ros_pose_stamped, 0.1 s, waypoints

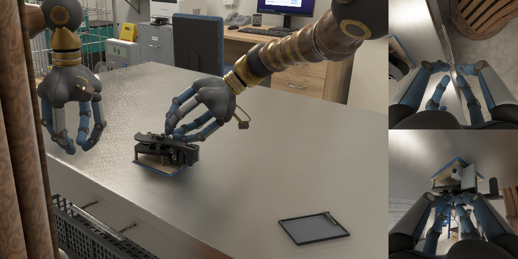R 568 -180 85, -15 75 -65, -82 27 50, 18, tips 0 -17 179, 17 0 178, 0 21 178, -20 0 178. L 404 15 108, 0 0 -100, -100 3 0, 29, tips 0 24 179, 24 0 179, 0 -24 179, -23 1 179. Base. Camera -404 -375 488, 92 14 -37, 15 -99 1
right_pose: {position: {x: 0.5677, y: -0.1803, z: 0.0848}, orientation: {x: -0.455, y: 0.785, z: 0.398, w: 0.134}}
right_gripper: {position: 0.0182}
right_thumb: {thumb_x: 0.0000, thumb_y: -0.0167, thumb_z: 0.1787}
right_index: {index_x: 0.0168, index_y: 0.0002, index_z: 0.1781}
right_middle: {middle_x: -0.0004, middle_y: 0.0211, middle_z: 0.1784}
right_ring: {ring_x: -0.0202, ring_y: -0.0004, ring_z: 0.1784}
left_pose: {position: {x: 0.4043, y: 0.0154, z: 0.1080}, orientation: {x: 0.697, y: -0.717, z: -0.001, w: 0.000}}
left_gripper: {position: 0.0286}
left_thumb: {thumb_x: 0.0000, thumb_y: 0.0241, thumb_z: 0.1791}
left_index: {index_x: 0.0239, index_y: 0.0004, index_z: 0.1786}
left_middle: {middle_x: 0.0000, middle_y: -0.0241, middle_z: 0.1789}
left_ring: {ring_x: -0.0234, ring_y: 0.0005, ring_z: 0.1790}
base: {forward: 0.0000, left: 0.0000, turn_left: 0.000}

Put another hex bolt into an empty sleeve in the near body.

right_pose: {position: {x: 0.5676, y: -0.1800, z: 0.0847}, orientation: {x: -0.457, y: 0.787, z: 0.393, w: 0.133}}
right_gripper: {position: 0.0243}
right_thumb: {thumb_x: 0.0000, thumb_y: -0.0213, thumb_z: 0.1787}
right_index: {index_x: 0.0220, index_y: -0.0002, index_z: 0.1792}
right_middle: {middle_x: -0.0002, middle_y: 0.0224, middle_z: 0.1786}
right_ring: {ring_x: -0.0226, ring_y: 0.0003, ring_z: 0.1785}
left_gripper: {position: 0.0283}
left_thumb: {thumb_x: 0.0000, thumb_y: 0.0240, thumb_z: 0.1792}
left_index: {index_x: 0.0243, index_y: 0.0003, index_z: 0.1788}
left_middle: {middle_x: 0.0000, middle_y: -0.0239, middle_z: 0.1792}
left_ring: {ring_x: -0.0238, ring_y: 0.0004, ring_z: 0.1792}
base: {forward: 0.0000, left: -0.0001, turn_left: 0.001}
